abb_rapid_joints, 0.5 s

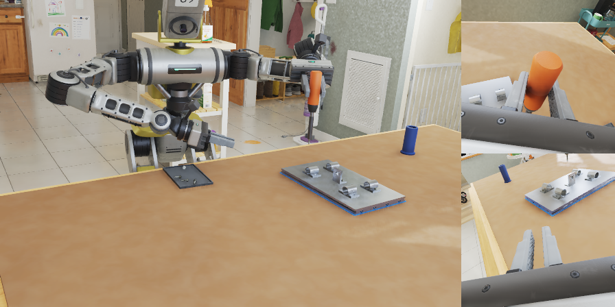R joints 88 41 -107 111 -128 -2 30, 454 45 838, 29 92 -26, 95 -30 -1, 14. L joints 85 54 -63 101 61 -53 31, 617 214 1019, 87 -31 -40, -33 -94 0, 30. Torso joints 240. Base. Camera 1709 -435 1285, -88 34 -34, 34 94 4
T_ROB_R: MoveAbsJ [87.7,40.7,-107.1,110.9,-128.4,-1.5,30.0], vmax, fine, tool0;
T_ROB_R: g_MoveTo 13.6;
T_ROB_L: MoveAbsJ [85.2,54.3,-62.5,100.7,60.7,-53.2,30.7], vmax, fine, tool0;
T_ROB_L: g_MoveTo 29.7;
Set_torso [239.8];
Set_base [0.0,0.0,0.0];

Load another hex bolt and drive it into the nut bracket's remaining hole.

T_ROB_R: MoveAbsJ [86.5,40.7,-106.7,110.5,-128.9,-1.7,29.5], vmax, fine, tool0;
T_ROB_L: MoveAbsJ [77.6,56.9,-62.7,87.5,70.9,-39.9,11.7], vmax, fine, tool0;
T_ROB_L: g_MoveTo 19.7;
Set_torso [245.5];
